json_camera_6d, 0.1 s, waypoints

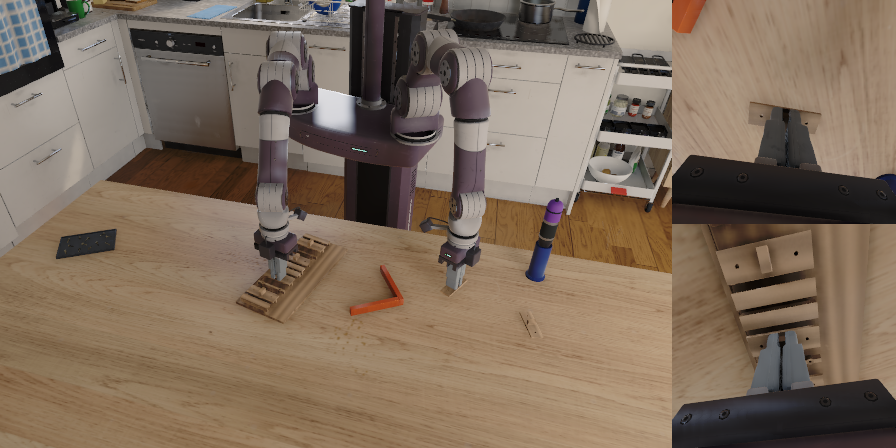R -143 122 1281, 0 81 58, 87 29 -40, 7. L 284 137 1236, 0 81 58, 69 -42 59, 7. Base. Camera 876, 0 -81 -58
{"right": {"position": [-0.143, 0.122, 1.281], "rotation": [0.495, -0.506, 0.706, 0.869, 0.286, -0.405], "gripper": 0.007}, "left": {"position": [0.284, 0.137, 1.236], "rotation": [-0.721, -0.401, 0.565, 0.693, -0.420, 0.586], "gripper": 0.007}, "base": [0.000, 0.000, 0.000]}

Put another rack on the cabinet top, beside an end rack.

{"right": {"position": [-0.144, 0.122, 1.282], "rotation": [0.495, -0.506, 0.706, 0.869, 0.286, -0.405], "gripper": 0.000}, "left": {"position": [0.253, 0.118, 1.236], "rotation": [-0.638, -0.467, 0.612, 0.770, -0.392, 0.504], "gripper": 0.000}, "base": [0.000, 0.000, 0.000]}
